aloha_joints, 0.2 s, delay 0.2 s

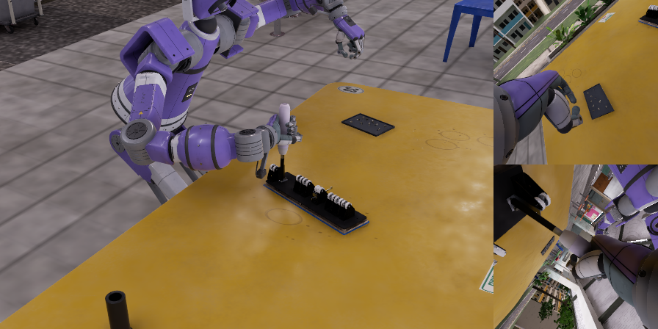R joints 78 58 -41 91 -32 66 11, 549 -148 163, 64 77 -9, -77 64 -5, 0, tips 35 64 102, 20 38 67, 6 37 67, -10 36 60. L joints 100 89 -44 125 85 -74 28, 453 327 202, 0 0 -100, -98 17 0, 1, tips 18 -35 107, 18 -59 108, 7 -43 74, -10 -40 66. Torso joints 291. Base. Camera 1275 -1522 905, -49 73 -48, 84 54 -3
[1.743, 1.560, -0.768, 2.187, 1.491, -1.293, 0.482, 0.01, 0.018, -0.035, 0.107, 0.018, -0.059, 0.108, 0.007, -0.043, 0.074, -0.010, -0.040, 0.066, 1.362, 1.006, -0.722, 1.596, -0.556, 1.157, 0.189, 0.00, 0.035, 0.064, 0.102, 0.020, 0.038, 0.067, 0.006, 0.037, 0.067, -0.010, 0.036, 0.060, 0.291, 0.000, 0.000, 0.000]

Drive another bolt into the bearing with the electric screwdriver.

[1.744, 1.559, -0.768, 2.187, 1.490, -1.294, 0.482, 0.01, 0.018, -0.035, 0.107, 0.018, -0.059, 0.108, 0.007, -0.043, 0.074, -0.010, -0.040, 0.066, 1.345, 1.001, -0.715, 1.580, -0.545, 1.167, 0.161, 0.00, 0.034, 0.065, 0.101, 0.022, 0.047, 0.057, 0.005, 0.047, 0.059, -0.011, 0.044, 0.053, 0.291, 0.000, 0.000, 0.000]
